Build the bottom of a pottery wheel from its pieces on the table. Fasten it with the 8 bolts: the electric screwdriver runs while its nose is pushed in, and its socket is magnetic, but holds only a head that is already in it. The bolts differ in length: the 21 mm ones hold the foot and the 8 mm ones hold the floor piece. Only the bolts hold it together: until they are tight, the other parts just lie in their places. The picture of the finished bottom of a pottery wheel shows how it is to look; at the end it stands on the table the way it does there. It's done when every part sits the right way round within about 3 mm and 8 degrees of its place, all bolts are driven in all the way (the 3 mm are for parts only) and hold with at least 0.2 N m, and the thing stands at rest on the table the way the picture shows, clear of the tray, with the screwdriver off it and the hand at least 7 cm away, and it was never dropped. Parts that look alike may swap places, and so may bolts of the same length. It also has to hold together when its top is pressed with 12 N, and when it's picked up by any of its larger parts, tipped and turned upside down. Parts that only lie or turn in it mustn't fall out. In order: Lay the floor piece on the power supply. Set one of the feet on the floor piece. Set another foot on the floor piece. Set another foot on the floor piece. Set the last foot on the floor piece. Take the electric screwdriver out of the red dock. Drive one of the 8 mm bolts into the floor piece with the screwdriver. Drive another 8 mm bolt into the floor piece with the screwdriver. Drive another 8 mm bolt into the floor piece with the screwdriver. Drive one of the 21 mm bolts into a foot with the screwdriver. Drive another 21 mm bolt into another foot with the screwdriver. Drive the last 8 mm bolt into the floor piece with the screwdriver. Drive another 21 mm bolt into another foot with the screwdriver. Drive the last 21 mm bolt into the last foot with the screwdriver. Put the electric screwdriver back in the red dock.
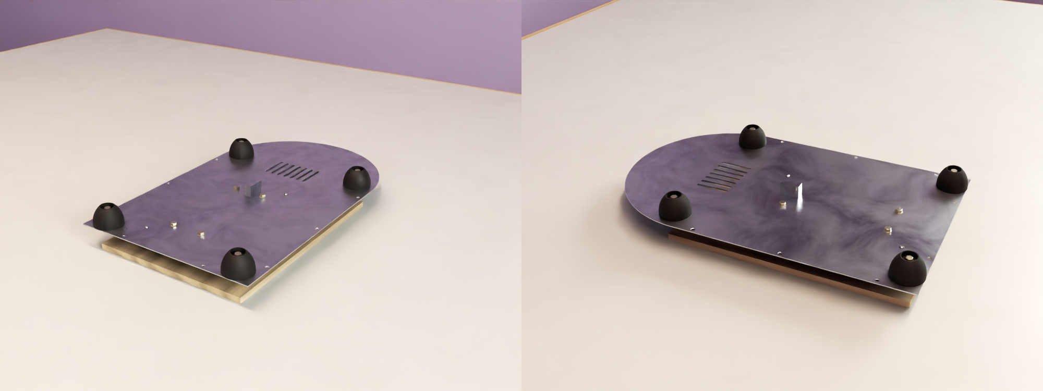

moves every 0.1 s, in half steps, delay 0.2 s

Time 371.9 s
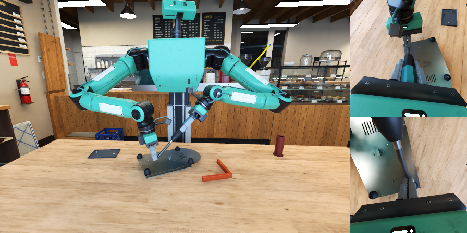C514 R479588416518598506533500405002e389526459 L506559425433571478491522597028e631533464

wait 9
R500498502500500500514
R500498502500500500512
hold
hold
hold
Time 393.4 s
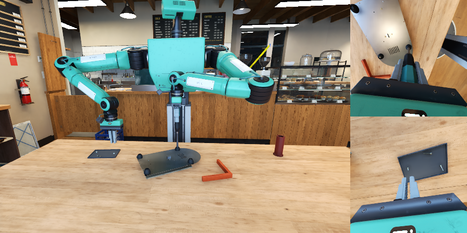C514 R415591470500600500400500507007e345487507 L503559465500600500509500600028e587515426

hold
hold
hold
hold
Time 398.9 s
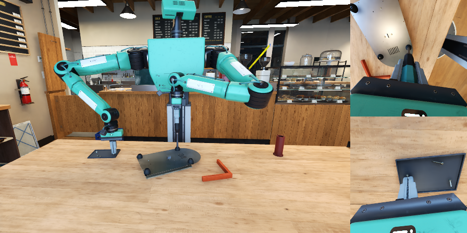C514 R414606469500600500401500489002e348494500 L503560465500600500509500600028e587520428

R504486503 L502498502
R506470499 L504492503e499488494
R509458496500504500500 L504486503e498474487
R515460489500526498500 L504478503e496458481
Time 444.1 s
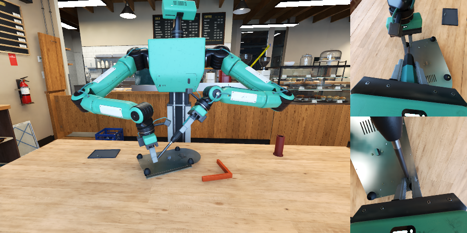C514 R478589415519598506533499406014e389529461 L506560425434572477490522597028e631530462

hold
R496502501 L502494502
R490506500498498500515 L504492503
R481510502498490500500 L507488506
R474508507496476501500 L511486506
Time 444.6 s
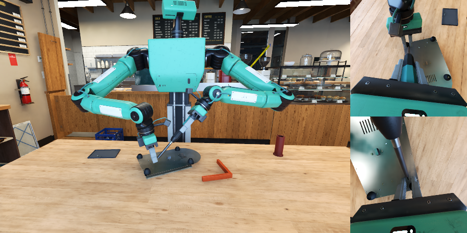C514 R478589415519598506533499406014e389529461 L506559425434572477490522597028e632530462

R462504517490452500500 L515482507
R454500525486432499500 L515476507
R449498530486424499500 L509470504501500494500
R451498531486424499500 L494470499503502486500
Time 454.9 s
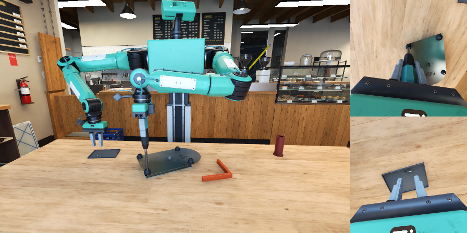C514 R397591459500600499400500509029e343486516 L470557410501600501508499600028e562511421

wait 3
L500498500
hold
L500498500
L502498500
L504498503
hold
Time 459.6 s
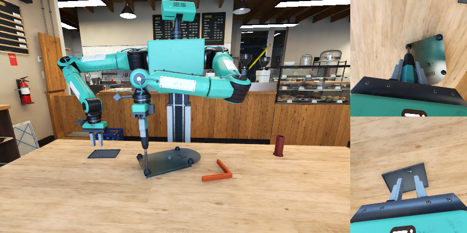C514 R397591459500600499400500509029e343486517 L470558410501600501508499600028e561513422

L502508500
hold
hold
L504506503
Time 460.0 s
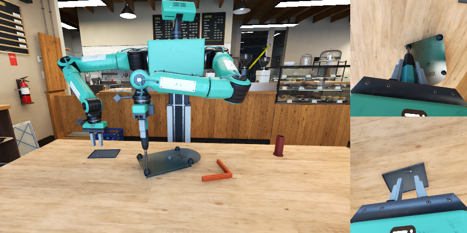C514 R397591459500600499400500509029e343486516 L470558410501600501508499600028e561514422

hold
hold
hold
hold
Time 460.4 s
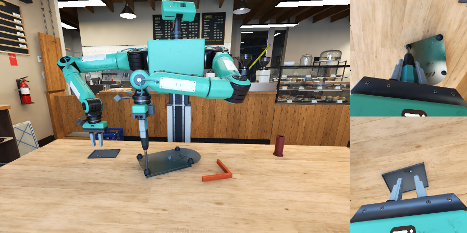C514 R397591459500600499400500509029e343486516 L470558410501600501508499600028e561514422

hold
L502508502
hold
hold
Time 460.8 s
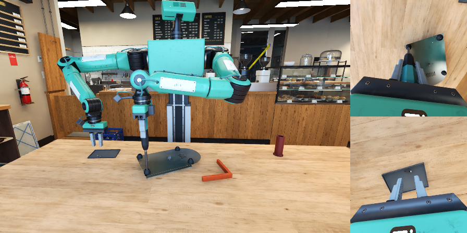C514 R397591459500600499400500509029e343486516 L470559410501600501508499600028e561514422

L504504501
L504506501
hold
hold
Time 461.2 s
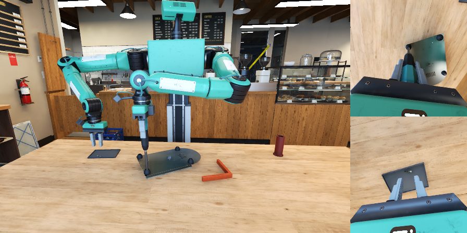C514 R397591459500600499400500509029e343486516 L470559410501600501508499600028e561514422

hold
hold
hold
L504508503
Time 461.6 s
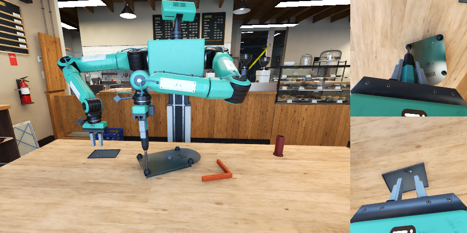C514 R397591459500600499400500509029e343486516 L470559410501600501508499600028e561514422

hold
hold
hold
hold
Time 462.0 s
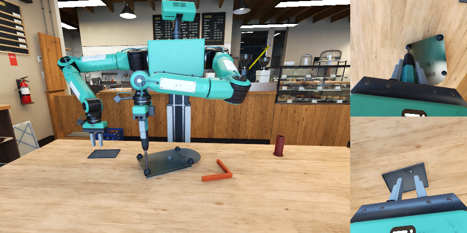C514 R397591459500600499400500509029e343486516 L470559410501600501508499600028e561514422

hold
hold
hold
L502508502
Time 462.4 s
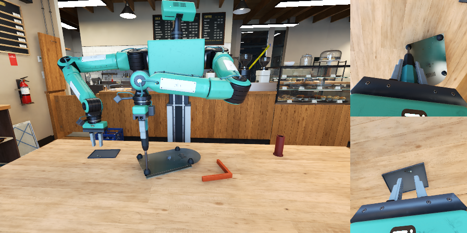C514 R397591459500600499400500509029e343486516 L470559410501600501508499600028e561514422

hold
hold
hold
hold
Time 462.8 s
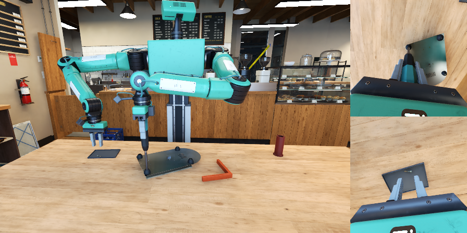C514 R397591459500600499400500509029e343486516 L470559410501600501508499600028e561514423

hold
hold
L504508501
hold
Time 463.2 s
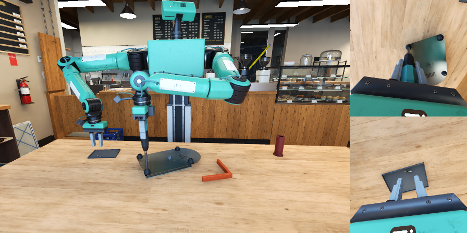C514 R397591459500600499400500509029e343486516 L470559410501600501508499600028e561514423

hold
hold
hold
hold
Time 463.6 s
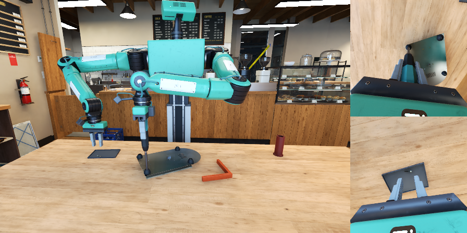C514 R397591459500600499400500509029e343486516 L470560410501600501508499600028e561514423

hold
L502508502
hold
hold
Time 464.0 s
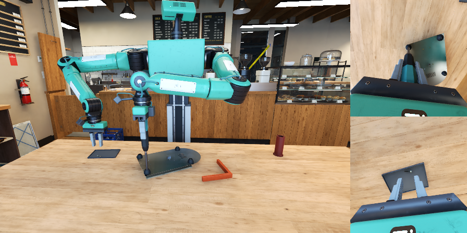C514 R397591459500600499400500509029e343486516 L470560410501600501508499600028e561514423

hold
hold
hold
L504506503500500500500
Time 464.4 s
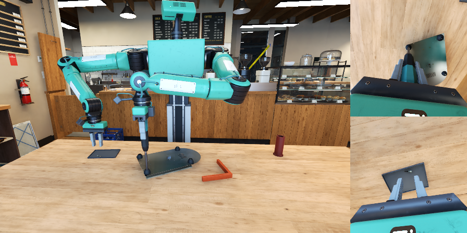C514 R397591459500600499400500509029e343486516 L470560410501600501508499600028e561514423

hold
hold
hold
hold
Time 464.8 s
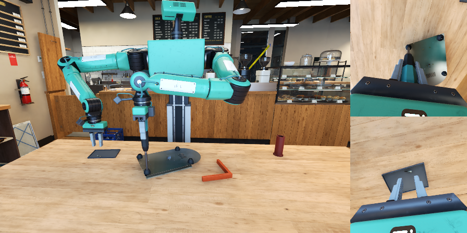C514 R397591459500600499400500509029e343486516 L470560410501600501508499600028e561514423

hold
Le471598553
hold
L504512501
L504506499
hold
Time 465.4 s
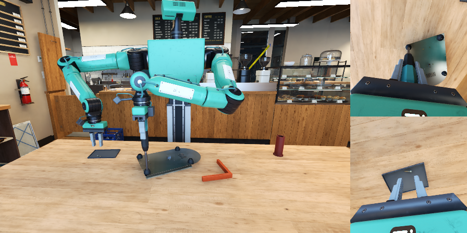C514 R397591460500600499400500509029e343485516 L470560410501600501507499600028e558526429

hold
L502506502
hold
hold
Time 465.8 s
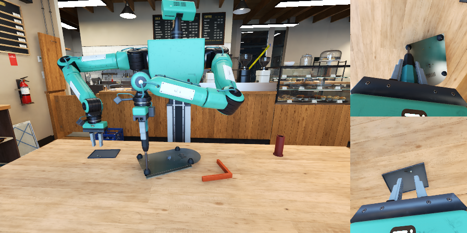C514 R397591459500600499400500509029e343485516 L470560410501600501507498600028e558527429

hold
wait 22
R502500500
R502508502
R504518503
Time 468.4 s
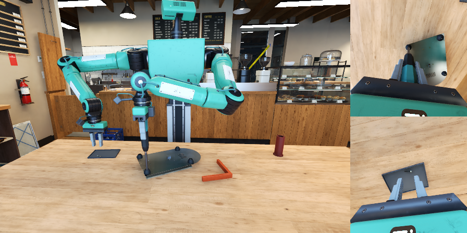C514 R397591459500600499400500509029e343485516 L470560410501600501507499600028e558526429

R504536503
R504548503
R503552505
R502546502
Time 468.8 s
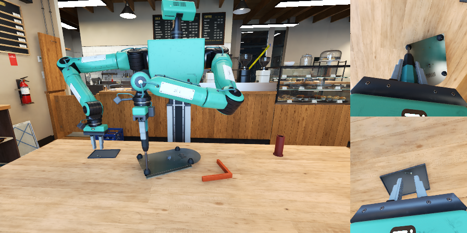C514 R398596460500600500400500509029e344487514 L470560410501600501507499600028e558526429

R502532502
R502518502
R502510500
R502504500
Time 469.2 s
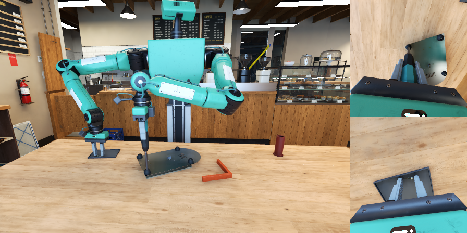C514 R398605460500600500400500509029e345491509 L470560410501600501507499600028e558526429

hold
R502500502500500500497
hold
hold
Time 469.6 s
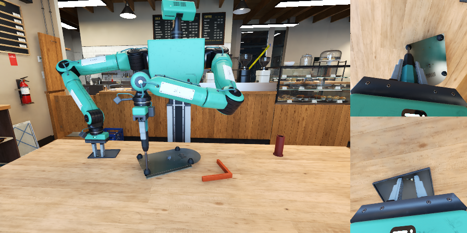C514 R398606460500600499400500509029e345492509 L470560410501600501507499600028e558526429

R502500502500500500497
hold
R502500500500500500497
hold
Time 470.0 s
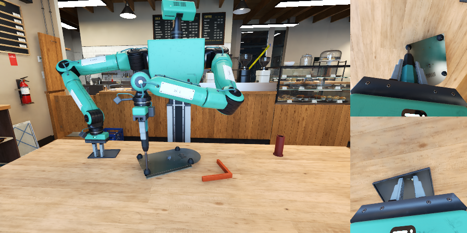C514 R398606460500600500400500509023e345492509 L470560410501600501507499600028e558526429

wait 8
R502498502
R502490502
R501482506
R501486516
R501498525
R502508521
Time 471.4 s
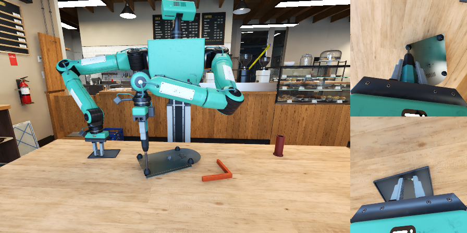C514 R398604461500600500400500509023e345491510 L470560410501600501507498600028e558526429

R500512508
R502510502
R502504502500500500506
hold
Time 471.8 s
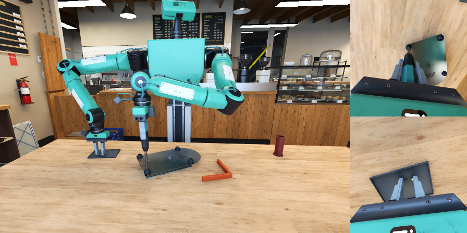C514 R397606464500600499400500509023e345491512 L470560410501600501507499600028e558526429

hold
hold
hold
hold
hold
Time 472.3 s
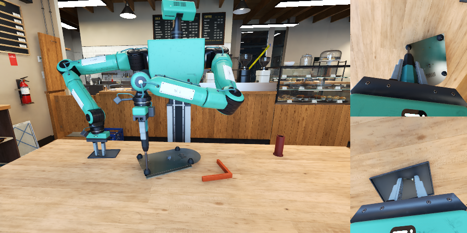C514 R398606464500600499400500509029e345491512 L470560410501600501507499600028e558526429

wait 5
R500496502
R500490502
R502478500500500500481
R504464501500502500500
R504462501500520500500
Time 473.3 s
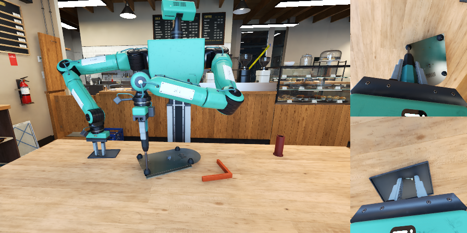C514 R397605464500600499400500509029e345491512 L470560410501600501507499600028e558526429

R504472499500548502500
R502482498500572502500
R504486499500580500500
R504484501500580500500
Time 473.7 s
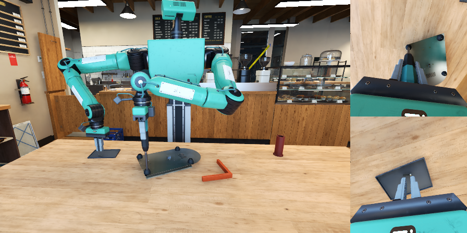C514 R398599464500600499403500524010e344488515 L470560410501600501507499600028e558526429

R504482499500580500500
R502484498500582500500e500494502
R502484498500582500500
R502484498500580500500
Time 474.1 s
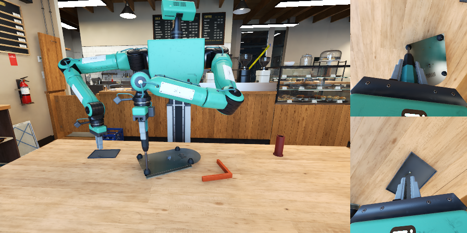C514 R398595463500600500438500578010e344488517 L470560410501600501507499600028e558526429

R502484500500580500500
R502484500500576500500
R502486500500568500500
R502490500500554500500
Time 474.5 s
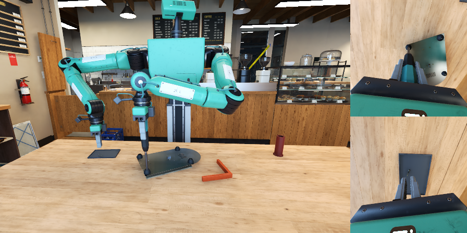C514 R398592463500600500491500600010e343487519 L470560410501600501507499600028e558526429

R502492500500534500500
R502494500500518500500
hold
hold
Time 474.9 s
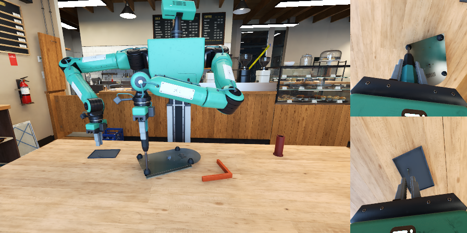C514 R398591463500600500523500597010e343487519 L470560410501600501507499600028e558526429

hold
hold
hold
hold
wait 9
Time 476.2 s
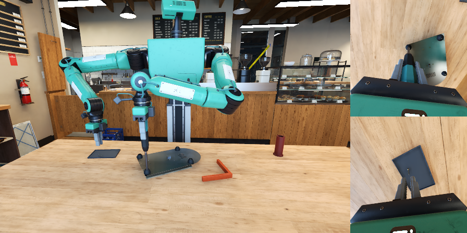C514 R398591463500600500526500597010e343487519 L470560410501600501507499600028e558526429

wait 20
R502502502
R504508501
R504520501
R504536499
R506548501
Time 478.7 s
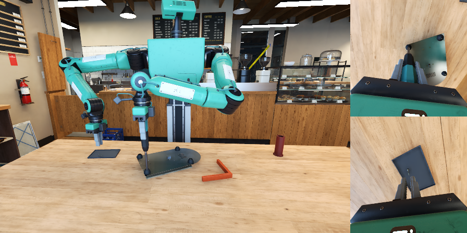C514 R398592463500600500526500597010e344488518 L470560410501600501507499600028e558526429

R506552501
R504544501
R502530500
R502516500498500502500
